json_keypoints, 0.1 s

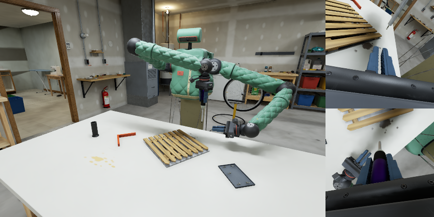R 553 292 278, -1 1 -100, -56 -83 -1, 29. L 551 379 98, 0 -99 -17, -95 -5 30, 7. Base. Camera 1536 540 539, -83 -46 -31, -48 88 0
{"right": {"points": [554.2, 290.1, 398.3, 566.9, 312.2, 278.4, 539.2, 271.4, 278.1]}, "left": {"points": [551.1, 497.3, 117.9, 537.9, 378.3, 101.7, 564.0, 379.7, 93.6]}, "base": [0.0, 0.0, 0.000]}

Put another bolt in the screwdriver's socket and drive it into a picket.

{"right": {"points": [579.4, 245.7, 394.8, 589.0, 263.5, 274.8, 567.0, 230.9, 274.7]}, "left": {"points": [578.7, 504.0, 139.3, 566.8, 387.1, 110.9, 589.7, 392.3, 94.5]}, "base": [-0.1, 0.0, 0.000]}
